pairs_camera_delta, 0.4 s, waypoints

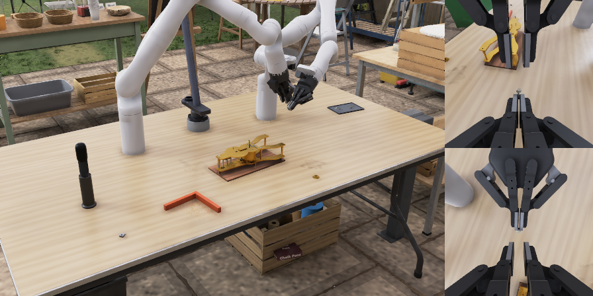R 251 -206 1990, 27 69 67, 75 29 -59, 13. L 291 -180 2052, -57 76 -30, -72 -30 62, 2. Camera 876, -1 -90 -44

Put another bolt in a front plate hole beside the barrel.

R: position x=+6 y=+8 z=+11 rotation rx=+0.3 ry=+2.0 rz=+0.3 | L: position x=+0 y=+0 z=+0 rotation rx=+0.0 ry=+0.0 rz=-0.1 grip=-2
